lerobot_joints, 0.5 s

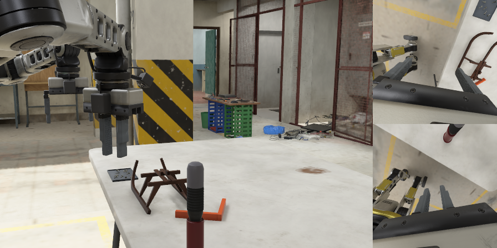R joints 129 61 -121 124 -73 84 23, 354 -244 271, 0 0 -100, 55 -84 0, 26. L joints 87 58 -72 122 -83 104 149, 359 219 273, -1 0 -100, 99 -12 -1, 110. Torso joints 418. Base. Camera 131 -987 447, 45 88 -16, 89 -46 0
{"right_j1.pos": 129.3, "right_j2.pos": 61.0, "right_j3.pos": -121.0, "right_j4.pos": 123.8, "right_j5.pos": -72.6, "right_j6.pos": 83.6, "right_j7.pos": 23.4, "right_grip.pos": 23, "left_j1.pos": 87.2, "left_j2.pos": 57.7, "left_j3.pos": -72.0, "left_j4.pos": 122.4, "left_j5.pos": -82.7, "left_j6.pos": 104.1, "left_j7.pos": 148.6, "left_grip.pos": 100, "t1.pos": 418.0, "forward.pos": 0.0, "left.pos": 0.0, "turn_left.pos": 0.0}

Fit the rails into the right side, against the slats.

{"right_j1.pos": 127.5, "right_j2.pos": 55.2, "right_j3.pos": -119.9, "right_j4.pos": 120.7, "right_j5.pos": -71.3, "right_j6.pos": 81.4, "right_j7.pos": 21.9, "right_grip.pos": 23, "left_j1.pos": 86.8, "left_j2.pos": 63.2, "left_j3.pos": -71.1, "left_j4.pos": 125.4, "left_j5.pos": -81.8, "left_j6.pos": 103.9, "left_j7.pos": 149.7, "left_grip.pos": 100, "t1.pos": 417.8, "forward.pos": 0.0, "left.pos": 0.0, "turn_left.pos": -8.3}
